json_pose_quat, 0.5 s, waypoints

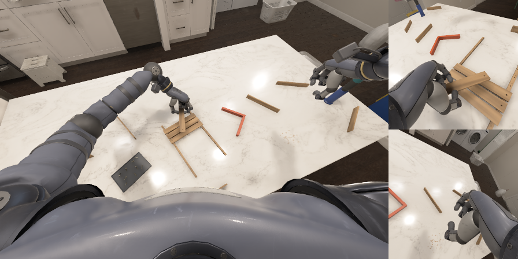R 419 -401 275, 0 -1 -100, 98 -21 0, 17, tips 17 25 107, 17 69 108, 7 44 74, -10 40 66, -22 39 59. L 482 52 62, -37 3 -93, -5 100 5, 11, tips 18 -29 107, 17 -65 108, 6 -45 63, -10 -43 56, -21 -42 51. Base. Camera 114 -2 595, 46 -1 -89, -2 -100 0
{"right": {"position": [0.419, -0.401, 0.275], "rotation": [0.002, 0.778, 0.629, -0.001], "gripper": 0.017, "thumb": [0.017, 0.025, 0.107], "index": [0.017, 0.069, 0.108], "middle": [0.007, 0.044, 0.074], "ring": [-0.010, 0.040, 0.066], "little": [-0.022, 0.039, 0.059]}, "left": {"position": [0.482, 0.052, 0.062], "rotation": [0.188, 0.029, -0.982, -0.019], "gripper": 0.011, "thumb": [0.018, -0.029, 0.107], "index": [0.017, -0.065, 0.108], "middle": [0.006, -0.045, 0.063], "ring": [-0.010, -0.043, 0.056], "little": [-0.021, -0.042, 0.051]}, "base": [0.000, 0.000, 0.000]}

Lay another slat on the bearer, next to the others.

{"right": {"thumb": [0.017, 0.024, 0.107], "little": [-0.021, 0.039, 0.059]}, "left": {"position": [0.398, 0.018, 0.060], "rotation": [0.161, -0.372, -0.908, -0.107], "gripper": 0.000, "thumb": [0.018, -0.034, 0.104], "index": [0.018, -0.059, 0.106], "ring": [-0.011, -0.043, 0.056], "little": [-0.021, -0.041, 0.051]}}
